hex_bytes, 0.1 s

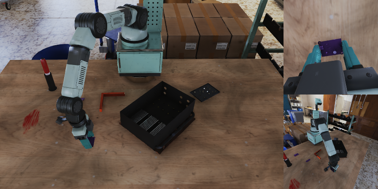R -232 835 614, 17 98 0, 1 0 -100, 52. Camera 897, 0 67 74, 100 0 0

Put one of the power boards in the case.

8F57E777D7FC7FE8557A1
